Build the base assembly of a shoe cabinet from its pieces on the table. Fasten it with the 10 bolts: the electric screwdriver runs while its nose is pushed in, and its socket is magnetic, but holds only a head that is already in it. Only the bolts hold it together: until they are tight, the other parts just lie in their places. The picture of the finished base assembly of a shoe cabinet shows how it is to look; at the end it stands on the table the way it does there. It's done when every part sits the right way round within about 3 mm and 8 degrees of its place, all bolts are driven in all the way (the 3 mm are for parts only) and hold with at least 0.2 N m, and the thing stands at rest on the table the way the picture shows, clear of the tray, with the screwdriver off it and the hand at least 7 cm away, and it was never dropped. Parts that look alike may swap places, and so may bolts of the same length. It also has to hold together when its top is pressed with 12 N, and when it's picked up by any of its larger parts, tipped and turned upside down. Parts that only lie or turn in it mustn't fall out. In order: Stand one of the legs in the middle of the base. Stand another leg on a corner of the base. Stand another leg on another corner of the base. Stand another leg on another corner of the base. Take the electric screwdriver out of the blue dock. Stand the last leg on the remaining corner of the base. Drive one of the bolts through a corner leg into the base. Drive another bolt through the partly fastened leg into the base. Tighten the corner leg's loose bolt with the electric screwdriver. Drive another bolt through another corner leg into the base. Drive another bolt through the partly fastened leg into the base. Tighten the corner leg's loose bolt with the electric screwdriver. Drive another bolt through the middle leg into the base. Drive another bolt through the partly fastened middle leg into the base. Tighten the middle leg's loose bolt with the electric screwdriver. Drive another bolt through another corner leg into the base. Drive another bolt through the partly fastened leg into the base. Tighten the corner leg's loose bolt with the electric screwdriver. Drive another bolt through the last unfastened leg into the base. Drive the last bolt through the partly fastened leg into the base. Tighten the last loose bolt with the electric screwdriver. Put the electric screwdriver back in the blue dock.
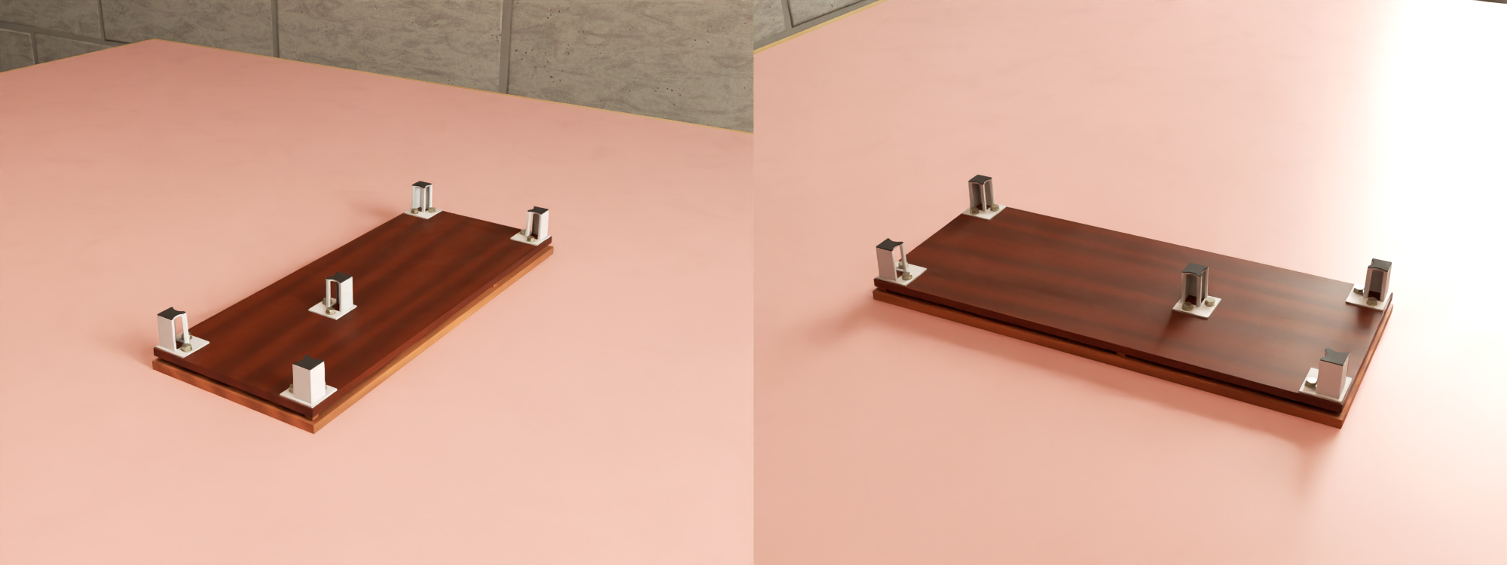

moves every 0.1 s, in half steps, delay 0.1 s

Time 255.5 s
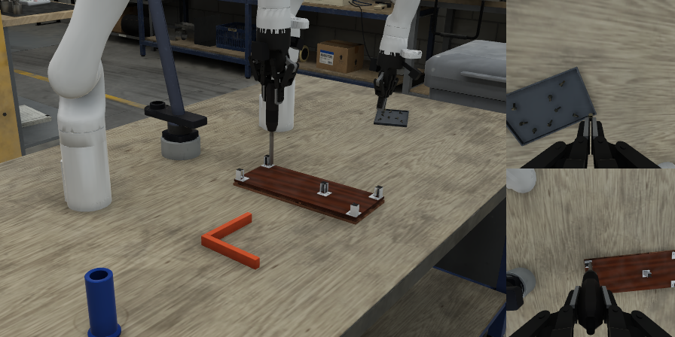C522 R516599591503600503573500432028e463477548 L594629679482598488438479424002e572480692

L434488406473546514500
L433488405472546513500
L432488406470546511500
L434490406469546510500
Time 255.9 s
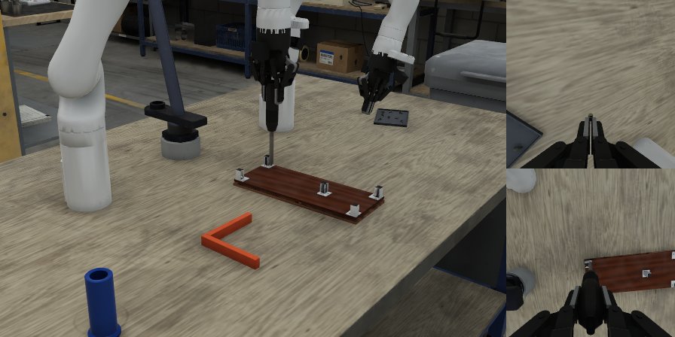C522 R516599591503600503573500432028e463477548 L579625660468592479420462455002e573481693

L433494405466544509500
L433496405464542509500
L432496406462542507500
L433496405460540504500
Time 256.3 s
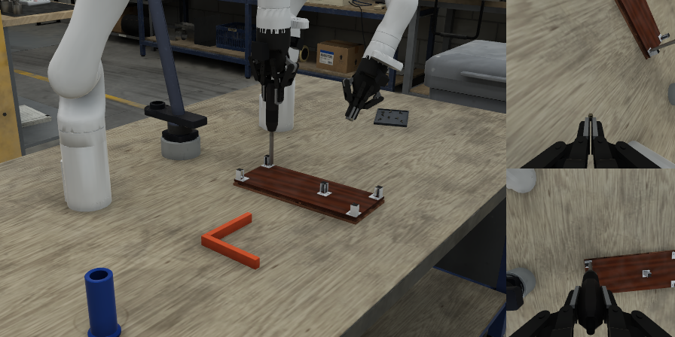C522 R516599591503600503573500432028e463477548 L565624640454584470413450493002e581487696

L436496402461538503500
L435498404460538501500
L432502403457536501500
L432504403454534501500
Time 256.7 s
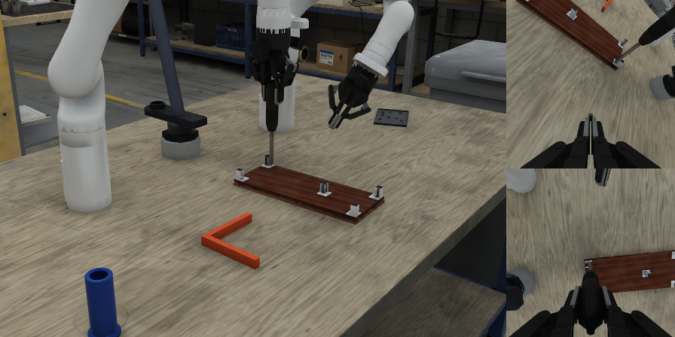C522 R516599591503600503573500432028e463477548 L550623621443573462418453532002e596500696

L435504404454534501500
L435506404455532498500
L436508405453528497500
L436510408453526497500
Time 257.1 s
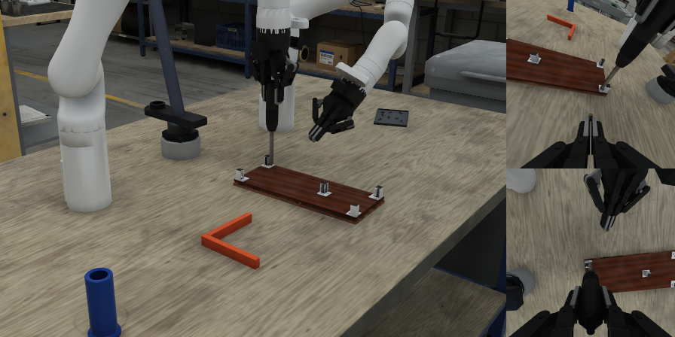C522 R516599591503600503573500432028e463476548 L537625602434561456429470564002e615523690

L440512413453524497500
L447518425461520496500
L457524440469514497500
L469528458482508499500
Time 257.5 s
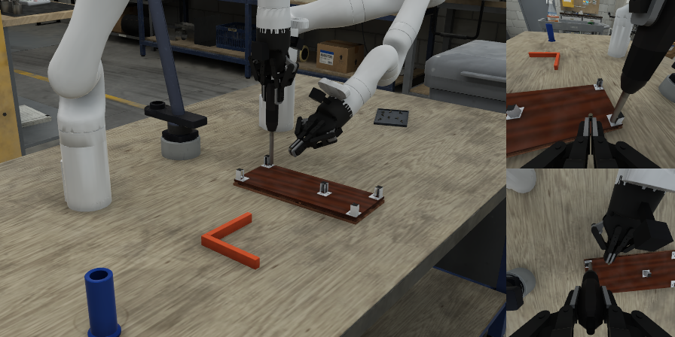C522 R516599591503600503573500432028e463477548 L525628587428549451440492580002e625548679

L481528474490504500500
L491522489
L495516497
L499508498
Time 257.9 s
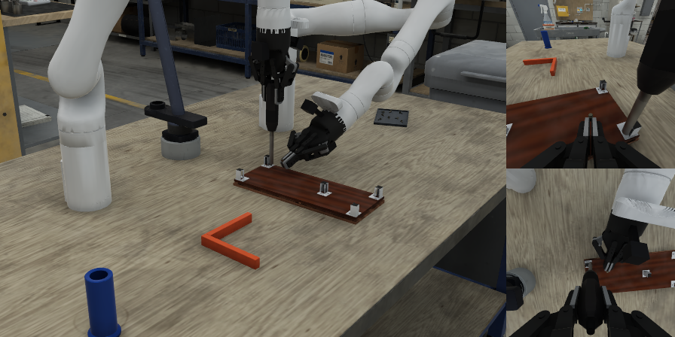C522 R516599591503600503573500432028e463477548 L522633584427547450442496581002e627558675

hold
hold
L500500500
hold
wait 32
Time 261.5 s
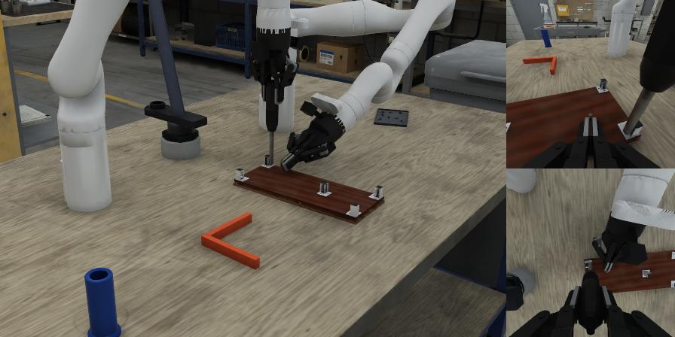C522 R516599591503600503573500432028e463477548 L522633583427547450442495581002e627558675

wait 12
L500502500
L500506500
L500508500
R500500500 L500508500
L500506500
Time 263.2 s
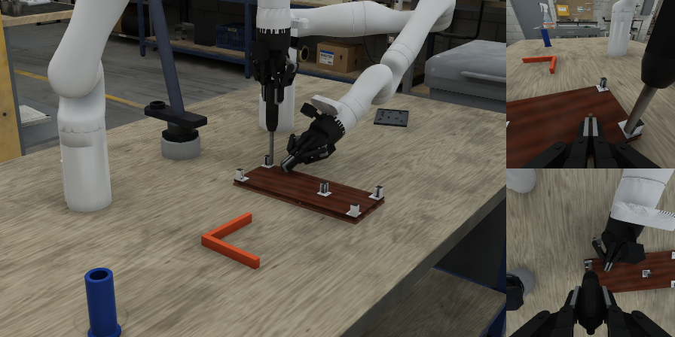C522 R516599591503600503573500432028e463477548 L522635584427547450442495581002e627559675

R502500499 L500504500
R503500500
R501500502
R500500503
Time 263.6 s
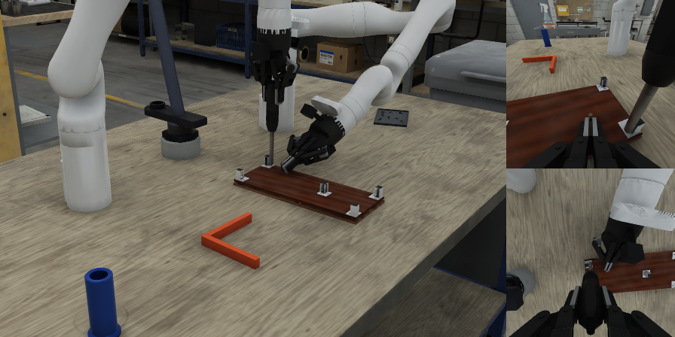C522 R516599591502600503573500432028e463477548 L522635584427547450442496581002e627560675

R497500503
R497500500
R497500497
R500500497
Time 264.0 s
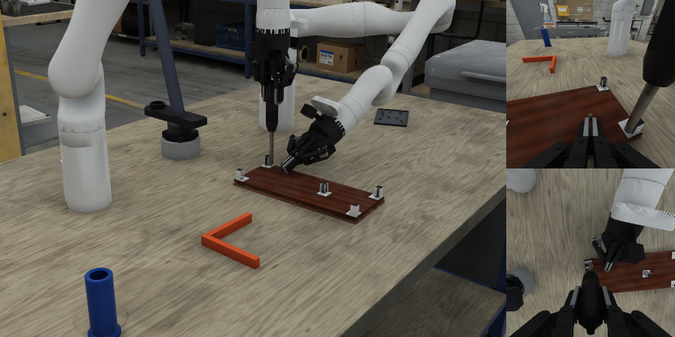C522 R516599591503600503573500432028e463476548 L522635584427547450442496581002e627560675

R503500497
R504500499
R503500503
hold
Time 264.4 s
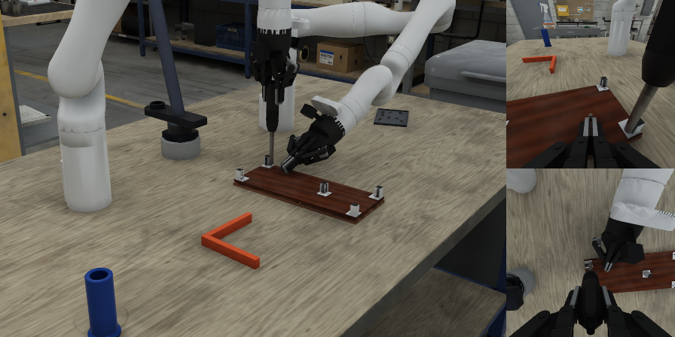C522 R516599591502600503573500432028e464477548 L522635584427547450442496581002e627560675

R498500501
R499502498
hold
hold
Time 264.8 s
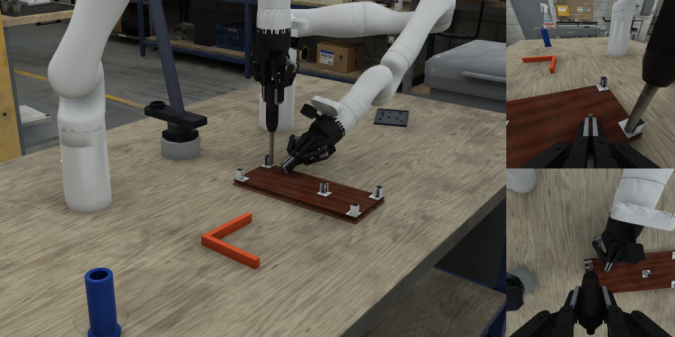C522 R516599591502600503573500432028e463477548 L522635584427547450442496581002e627560675

R500504500
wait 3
Le502522512
hold
hold
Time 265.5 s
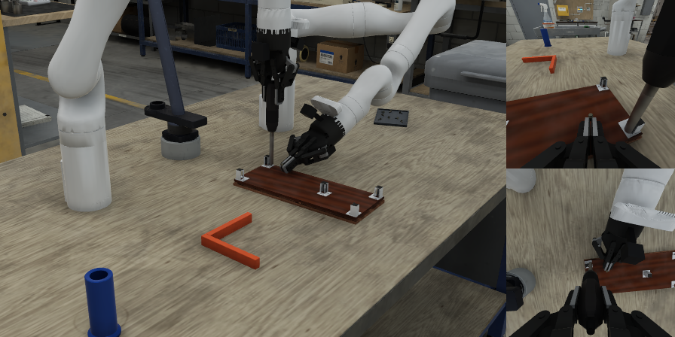C522 R516599591502600503573500432028e463477549 L522635584427547450442496581002e627561676

hold
R500506500
R500510500
hold
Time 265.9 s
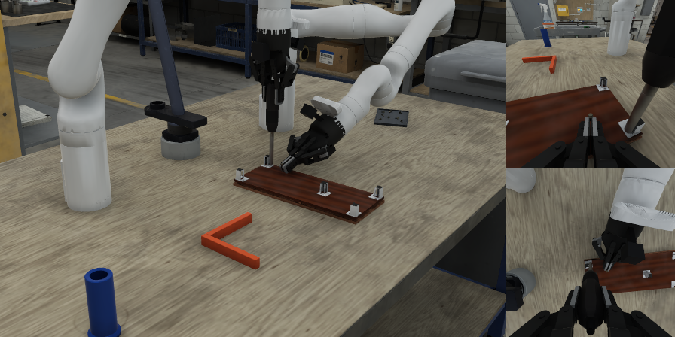C522 R516599591502600502573500432028e464477549 L522635584427547450442496581002e627562677

hold
hold
R499508498
hold
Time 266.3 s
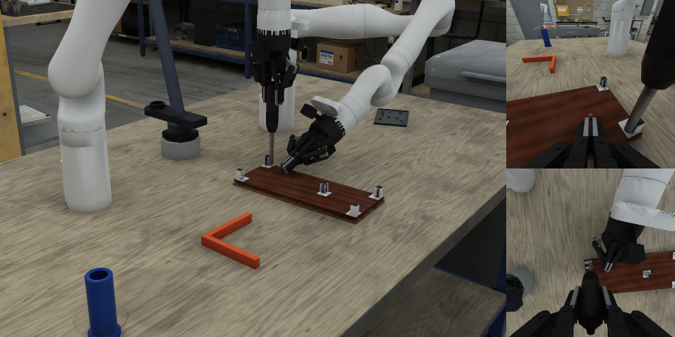C522 R516600591502600502573500432028e464477549 L522635584427547450442496581002e627562677

hold
hold
hold
hold
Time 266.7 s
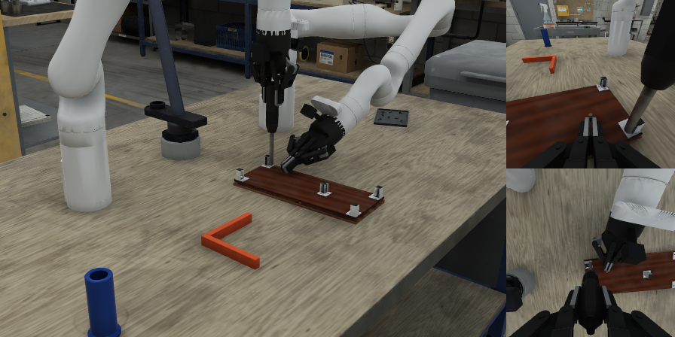C522 R516600591502600503573500432028e463477549 L522635584427547450442496581002e627562677

hold
hold
hold
hold
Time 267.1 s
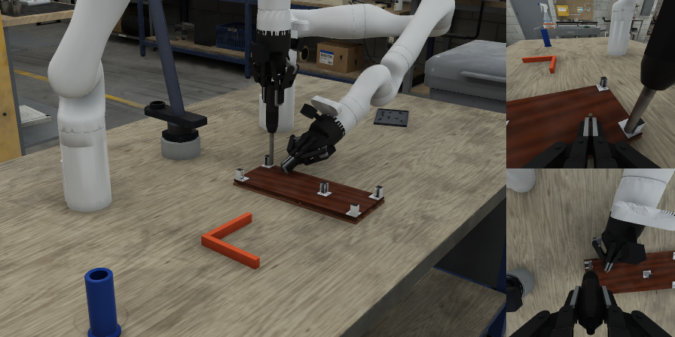C522 R516600591502600503573500432028e464477549 L522635584427547450442496581002e627562677

R500504500
R500500500
R500498500
hold
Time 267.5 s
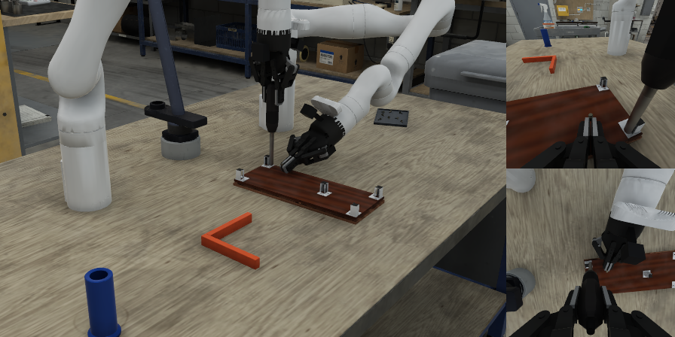C522 R516599591502600503573500432028e463477549 L522635584427547450442496581002e627562677

hold
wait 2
Re496498508
hold
hold
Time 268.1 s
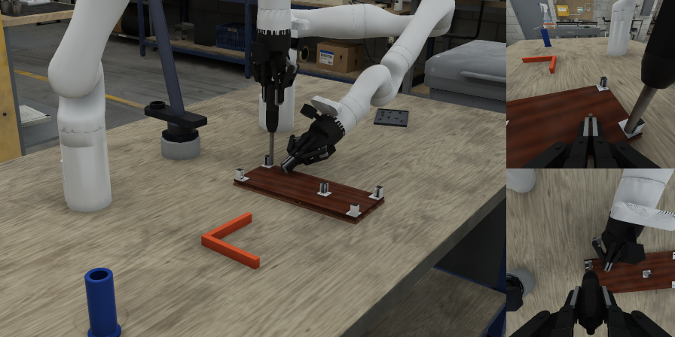C522 R516599591502600503573500432028e463477549 L522635584427547450442496581002e627562677

hold
R500498500
R500496500
R502486499
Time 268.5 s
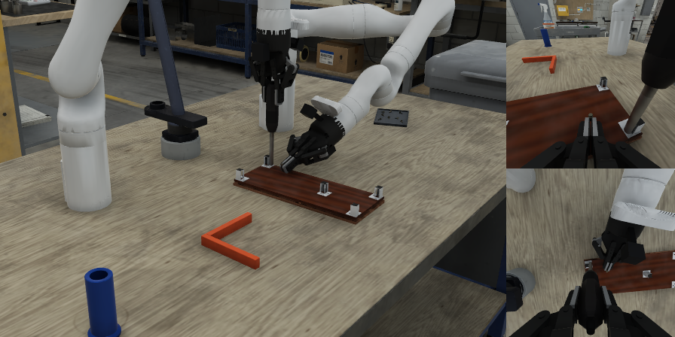C522 R516599591503600503573500432028e463476549 L522635584427547450442496581002e627562677

R503470497
R506450495 L500502500
R507438492 L500500500
R508426488 L500492500
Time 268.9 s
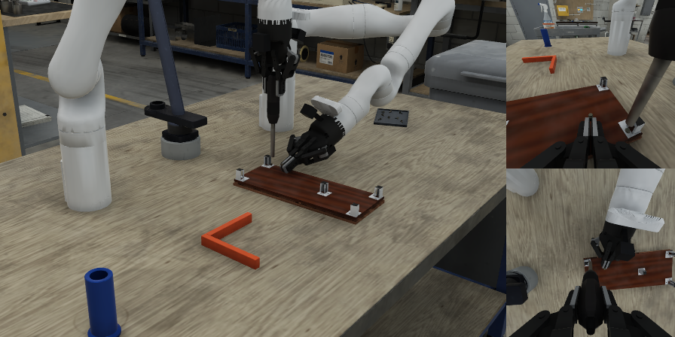C522 R517591590503600503573500432028e459475548 L522635584427547450442496581002e627562677

R511418481498500501500 L498478501498500501500
R507434484 L498466504495500504500
R504468492 L496460508490500510500
R504488492 L493458513488500517500
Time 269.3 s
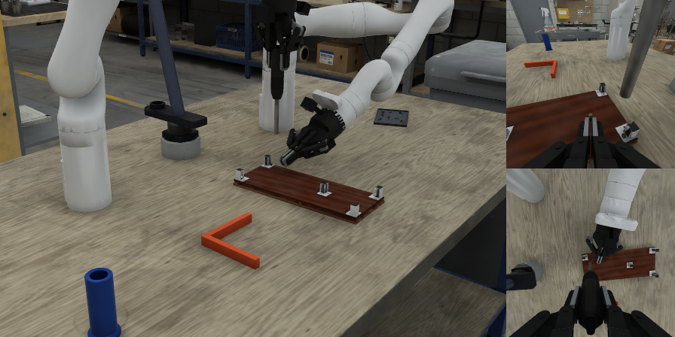C522 R518578587502600502573500432028e454473547 L522629584426543449442496581002e627562682

R509486482 L490460516486500521500
R511482478 L493468513487502519500
R506494485 L495478509490502513500
R503502495 L498488504493500508500
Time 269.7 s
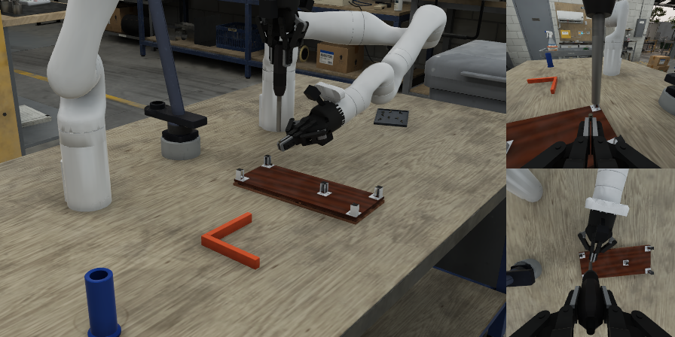C522 R520576584502600502573500432028e454473546 L521622587421529446443496582002e626576693

R500502497
hold
hold
hold
Le496526511
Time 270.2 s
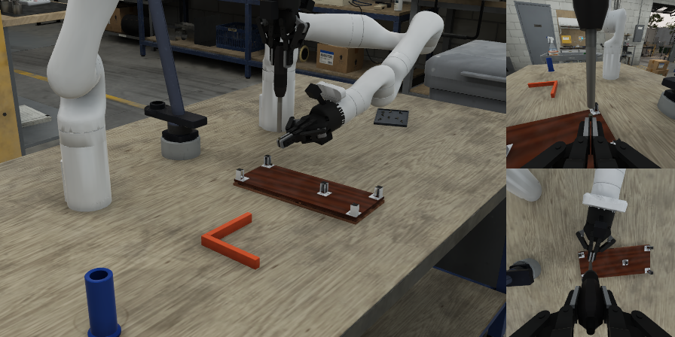C522 R520576584502600502573500432028e454473546 L521621587421527446443497582002e626578695

hold
L500500500
hold
hold
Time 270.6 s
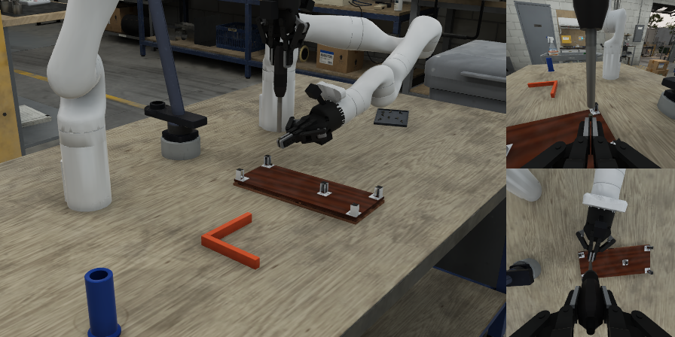C522 R520576584502600502573500432028e454473546 L521621587421527446443497582002e625582696

hold
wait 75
R500502500
R500508500
R500514500
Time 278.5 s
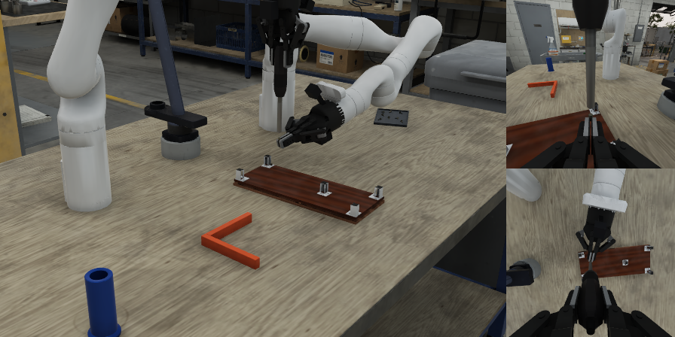C522 R520576584502600502573500432028e454473546 L520621588421527446443497582002e625581696

R500516500
R500512500 L500498500
R500506500
R499504498
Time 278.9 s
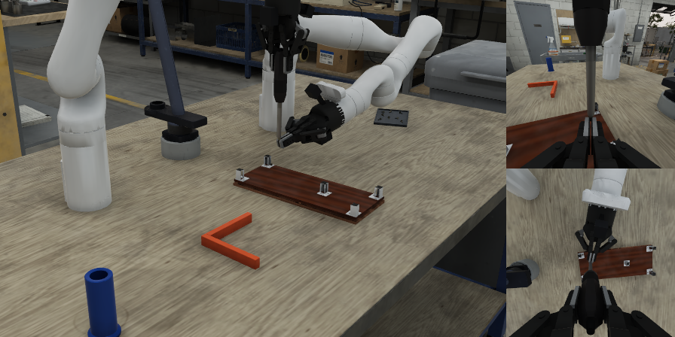C522 R520579584502600502573500432028e455473546 L521621587421527446443497582002e625581696

hold
hold
R502502499
hold
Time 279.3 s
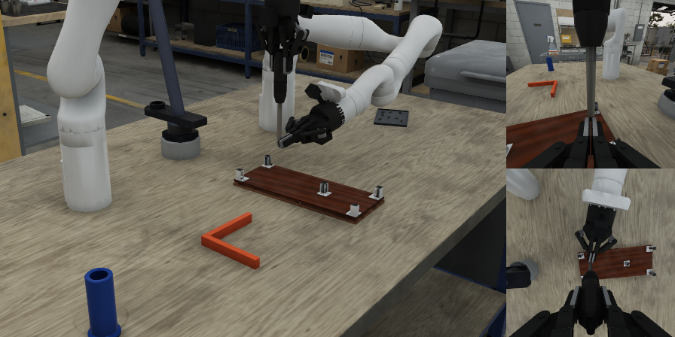C522 R520579584502600502573500432028e455473546 L520621587421527446443497582002e625581696

R503504500
R500502503
R497502503
hold
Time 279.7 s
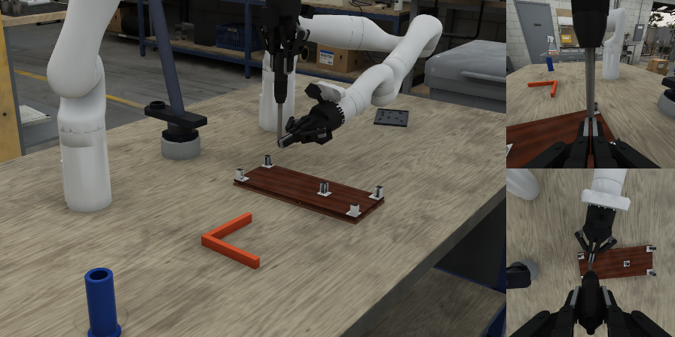C522 R520580584502600502573500432028e455473546 L520621588421528446443497582002e625581696

R496502498
R499504496
R502504496
R503504497
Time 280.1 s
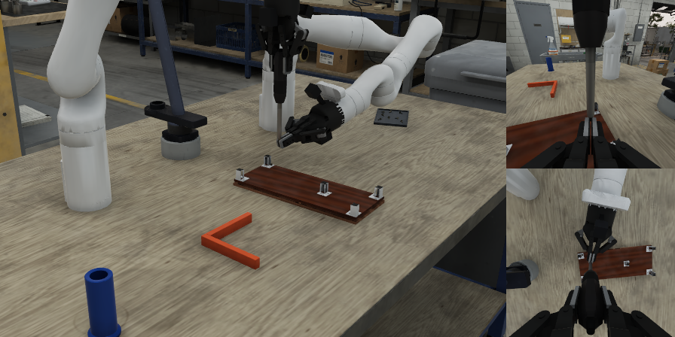C522 R520580583503600502573500432028e455473545 L520621587421527446443497582002e625581696

R501504502
hold
hold
hold
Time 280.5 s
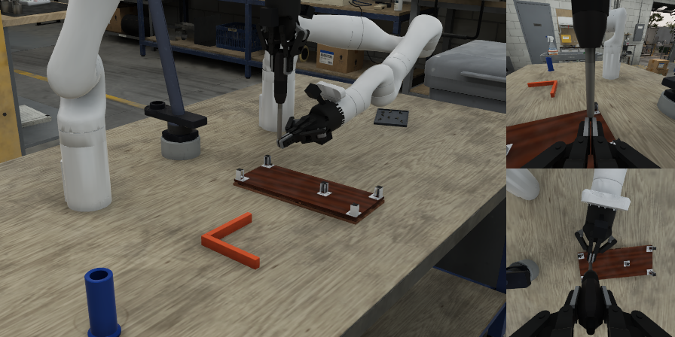C522 R520580584502600502573500432028e455473546 L520621587421528446443497582002e625581696

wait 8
R500500500
R500498500500502500500
R500498500500514500500
R500500500500526500500
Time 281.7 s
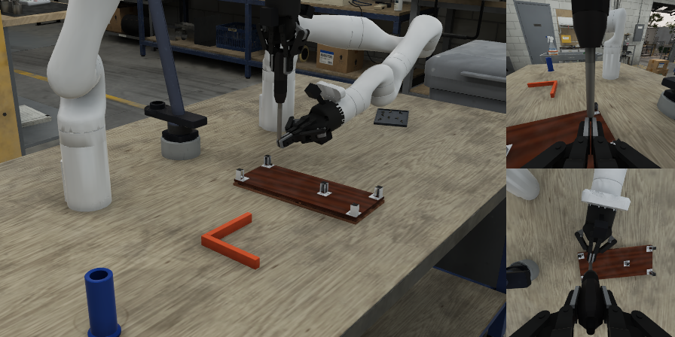C522 R520579584502600502572500431028e455473546 L520621587421527446443497582002e625581696

R500500500500534500500
R500500500500536500500
R500502500500536500500
R501500502500536500500
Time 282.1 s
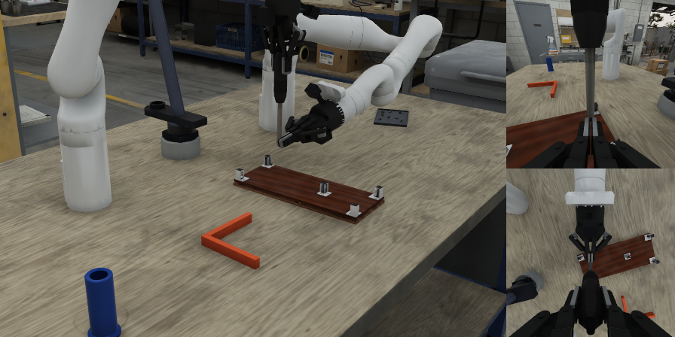C522 R520580584502600502553500415028e454473547 L520621588421527446443497582002e625581696

R501500502498530501500
R500500500498516501500
R499502498
R499502498500500500500
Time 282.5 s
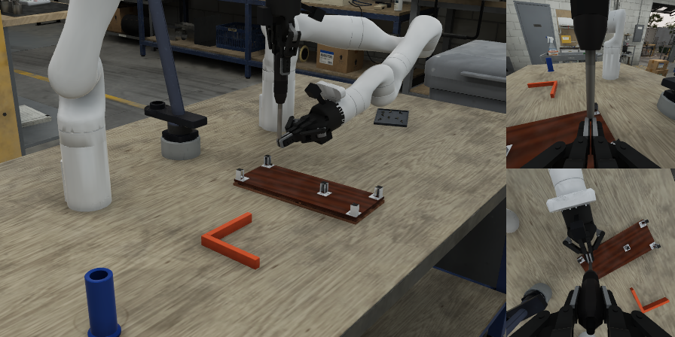C522 R520580584503600501537500407028e454473548 L520621587421527446443497582002e625581696

hold
R500500500
R500500500500500500500
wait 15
L500500500498500501514
L500500500498500501504
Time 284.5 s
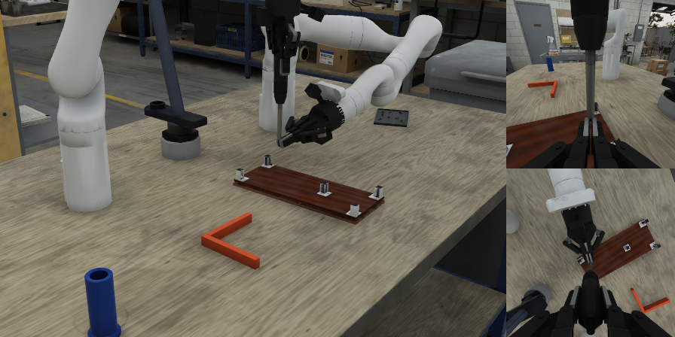C522 R520580584503600501537500407028e454473548 L520621587421527446443497582002e625582696

hold
hold
hold
hold
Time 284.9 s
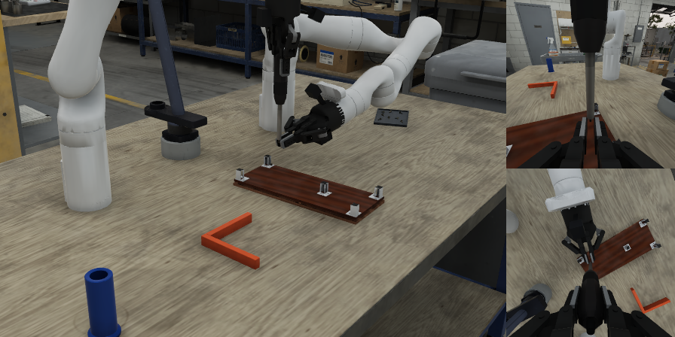C522 R520580584503600501537500407028e454473548 L520621587421527445443497582010e625582696

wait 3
L501500502
L505500503
R497500503 L514500511503500500500
R494504505 L524498520507498502500
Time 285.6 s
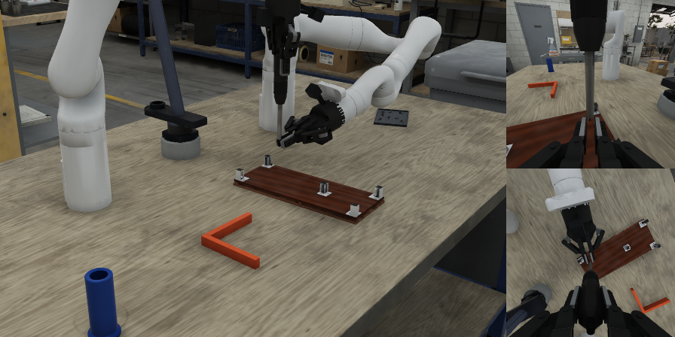C522 R520580584503600501537500407028e454473548 L521621588420526445443497582010e625582698

R483516511 L535496531518494506500
R475526517 L541494541530490509500
R469538522 L547494552544484513500
R470544524 L551494559556478519500
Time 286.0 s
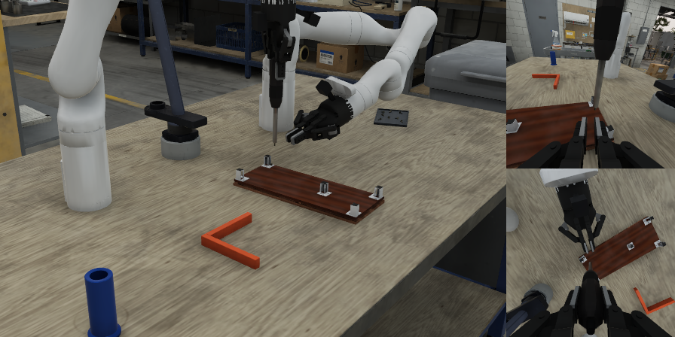C522 R516585586503600501537500407028e454473549 L529620595422532446439480576010e622568709

R477544519 L553494565565472520500
R486536514 L551494567569470521500
R495526507 L551494567569466521500
R498518504 L554496567568462520500
